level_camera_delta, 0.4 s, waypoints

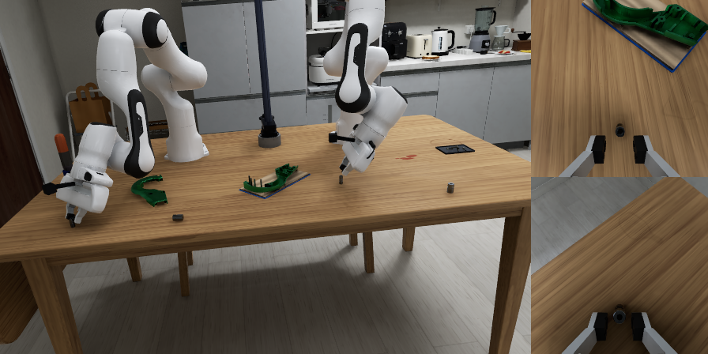R -587 491 969, -32 83 -45, -81 0 58, 25. L 225 466 1147, -57 82 1, 1 0 100, 29. Camera 519, -3 38 92, 100 7 0

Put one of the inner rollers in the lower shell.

R497498494545500467500
